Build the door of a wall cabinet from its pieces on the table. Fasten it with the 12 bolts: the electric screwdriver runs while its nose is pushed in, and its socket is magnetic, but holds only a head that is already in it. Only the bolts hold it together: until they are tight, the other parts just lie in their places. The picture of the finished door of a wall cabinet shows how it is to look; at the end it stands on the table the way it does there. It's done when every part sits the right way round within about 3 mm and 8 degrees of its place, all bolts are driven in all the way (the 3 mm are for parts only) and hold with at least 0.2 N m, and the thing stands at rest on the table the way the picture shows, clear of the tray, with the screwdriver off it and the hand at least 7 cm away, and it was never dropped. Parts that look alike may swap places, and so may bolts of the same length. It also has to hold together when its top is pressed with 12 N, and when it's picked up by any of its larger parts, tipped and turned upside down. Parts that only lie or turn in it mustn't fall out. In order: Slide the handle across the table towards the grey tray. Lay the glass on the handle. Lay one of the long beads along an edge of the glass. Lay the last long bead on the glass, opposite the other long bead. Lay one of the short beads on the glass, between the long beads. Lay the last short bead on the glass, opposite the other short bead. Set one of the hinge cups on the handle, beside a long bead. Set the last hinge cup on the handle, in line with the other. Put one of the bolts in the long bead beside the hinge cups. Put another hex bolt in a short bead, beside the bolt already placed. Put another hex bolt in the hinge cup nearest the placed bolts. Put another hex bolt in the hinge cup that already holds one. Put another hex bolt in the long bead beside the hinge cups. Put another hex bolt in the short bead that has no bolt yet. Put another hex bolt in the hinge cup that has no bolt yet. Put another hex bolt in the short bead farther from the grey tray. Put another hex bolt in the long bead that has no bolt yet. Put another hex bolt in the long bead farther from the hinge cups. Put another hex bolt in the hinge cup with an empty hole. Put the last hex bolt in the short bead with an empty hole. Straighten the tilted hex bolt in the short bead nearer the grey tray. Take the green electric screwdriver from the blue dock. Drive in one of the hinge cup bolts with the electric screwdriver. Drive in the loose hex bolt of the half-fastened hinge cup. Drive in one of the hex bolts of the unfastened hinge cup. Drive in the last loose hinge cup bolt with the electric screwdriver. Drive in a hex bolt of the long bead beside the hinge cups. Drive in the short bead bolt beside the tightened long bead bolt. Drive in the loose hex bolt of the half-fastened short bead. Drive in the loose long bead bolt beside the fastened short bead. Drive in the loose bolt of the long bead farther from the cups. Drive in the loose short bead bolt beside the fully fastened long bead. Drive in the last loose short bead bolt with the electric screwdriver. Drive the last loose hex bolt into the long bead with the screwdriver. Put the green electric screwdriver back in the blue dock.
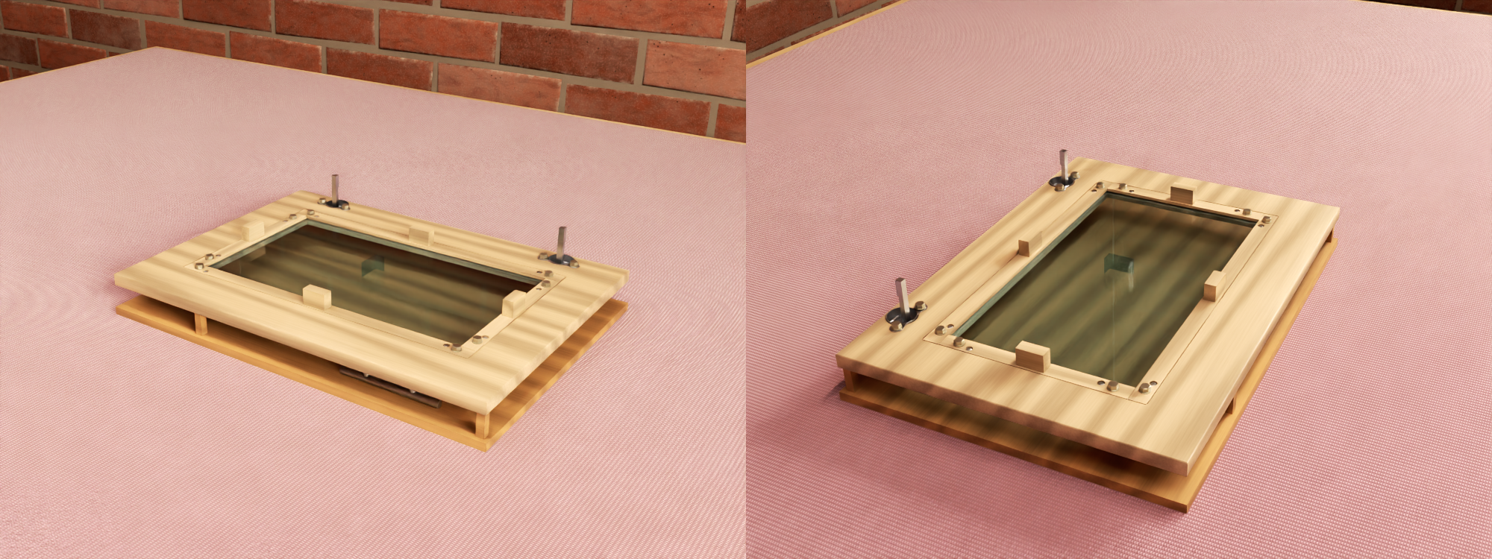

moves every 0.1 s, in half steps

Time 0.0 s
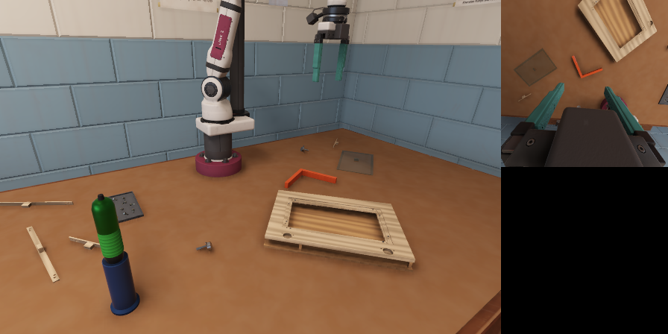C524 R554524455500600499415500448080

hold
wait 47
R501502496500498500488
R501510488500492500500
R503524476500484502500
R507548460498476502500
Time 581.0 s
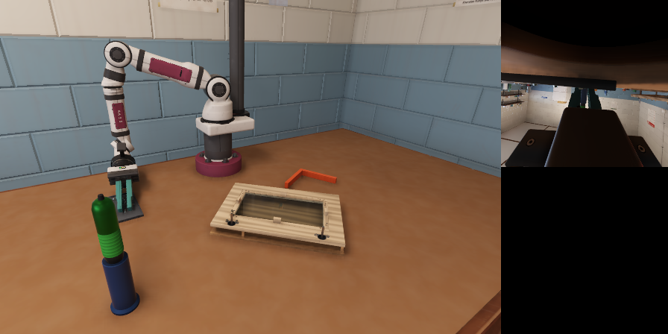C524 R415604407531541414594501535012

hold
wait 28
R500500500500500500488
hold
hold
hold
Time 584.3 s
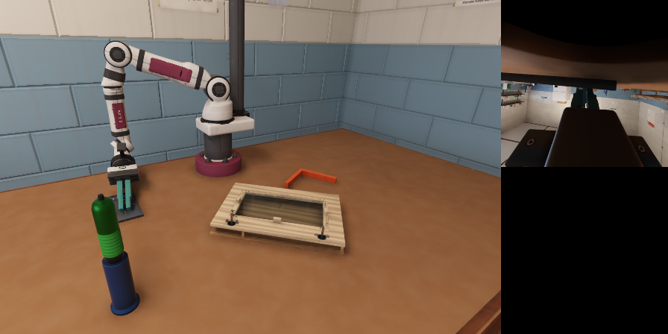C524 R415604407532541414594501535006

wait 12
R500498500
R502484498500498502500
R507468495499494504500
R523464487497482512500
R537470479495468523500
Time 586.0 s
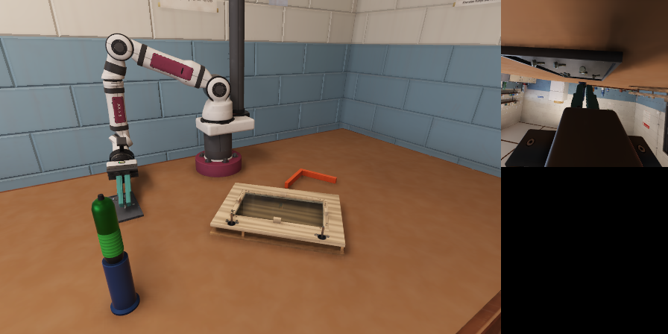C524 R417599405534542416591505540006

R549474474492456529500
R551478472489452530500
R553484473489450532500
R555488473487450532500
R557488474487450530500
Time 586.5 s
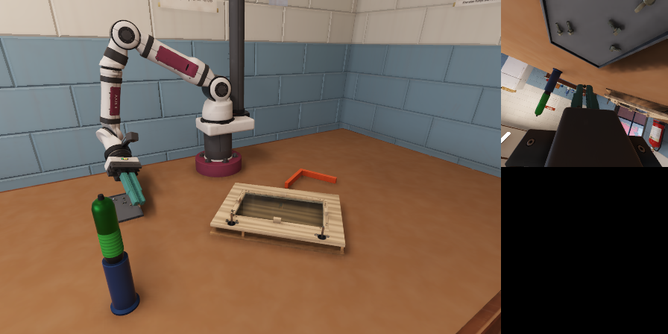C524 R431594398554549432561533572006

R555490473485450530500
R555492475483450529500
R554492477483450529500
R556492479483450529500
R558490480482450527500
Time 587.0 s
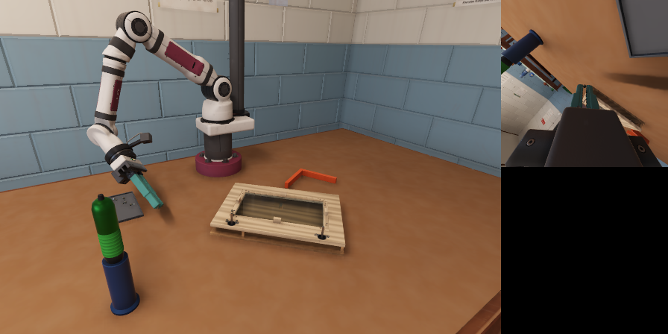C524 R445592391566558453511554583006

R560492480482448525500
R560494480480448524500
R560494480480448524500
R558494480479450522500
R557496482479450520500
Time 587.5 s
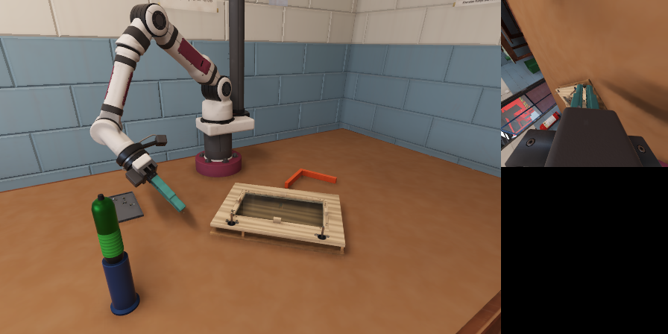C524 R461590386569568475460564565006

R559496484479448520500
R560496487477448520500
R560496489477448520500
R559496490478448518500
R561496491478446518500
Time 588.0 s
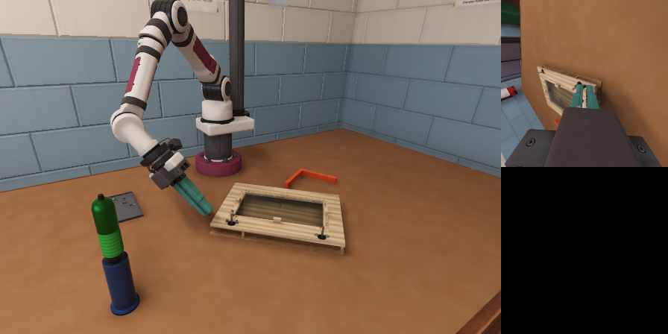C524 R475589382563577492427563528006

R561496491478446516500
R563496491476448515500
R563498491477448513500
R563498493477446513500
R562500495477446513500
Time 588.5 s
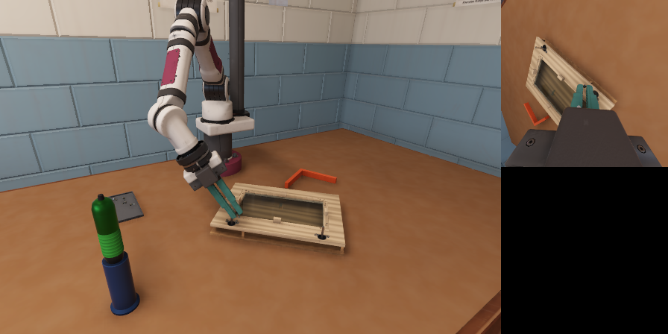C524 R492588379552586504417551476006

R564500496477446511500
R566500496477446511500
R568502498477446511500
R569502501477446509500
R571500503477446509500
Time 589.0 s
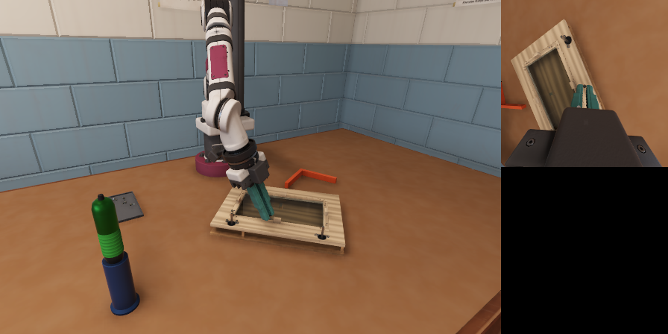C524 R512589378536593509440530425006

R571500501477446509500
R573502504477446509500
R573504504478446507500
R572508506478444507500
R568512509480448508500
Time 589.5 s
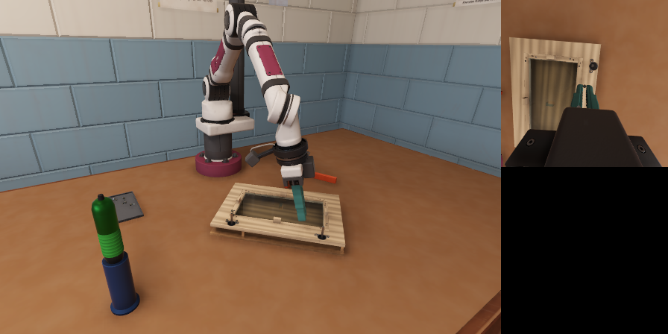C524 R529589379524597505479510403006

R564514508482452506500
R546518504487466503500
R528524504493480503500
R512522503496492501500
R504516501
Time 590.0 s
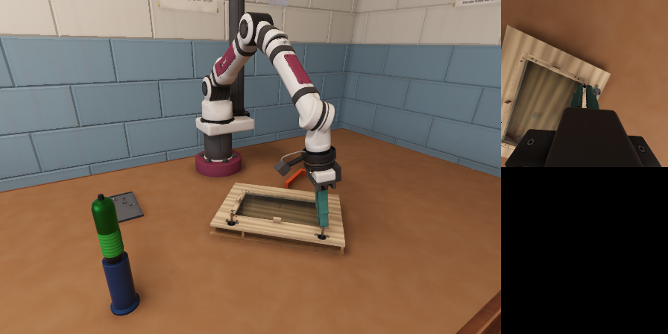C524 R542595380518598500512498401006

R498508500500500500500
hold
hold
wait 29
R500502500
R500504500
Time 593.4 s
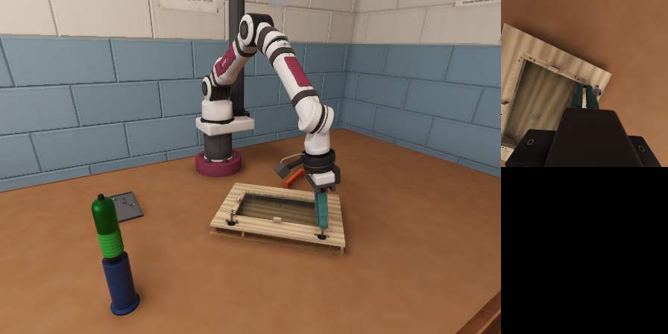C524 R542596380518598500512498401006

R500504500
hold
R500502500
hold
hold
